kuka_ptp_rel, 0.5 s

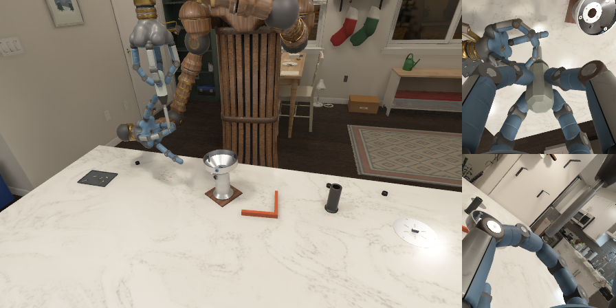R joints 88 22 -76 107 121 -71 17, 620 -210 1030, 33 91 23, 94 -34 0, 0, tips 0 -8 163, 131 0 169, 0 8 162, -132 0 168. L joints -3 106 -80 75 102 -103 8, 618 -213 1220, 2 1 -100, -30 96 0, 27, tips 0 23 177, 22 -1 177, -2 -24 177, -25 2 177. Torso joints 291. Base. Camera 1384 189 1434, -83 -18 -53, -19 98 -5

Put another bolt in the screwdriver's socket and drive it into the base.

R: PTP_REL {A1 0.00, A2 0.00, A3 0.01, A4 0.15, A5 -0.04, A6 0.07, A7 0.14}
L: PTP_REL {A1 0.00, A2 -0.15, A3 -0.02, A4 0.27, A5 -0.09, A6 0.11, A7 0.23}
L: GRIP(11.8)
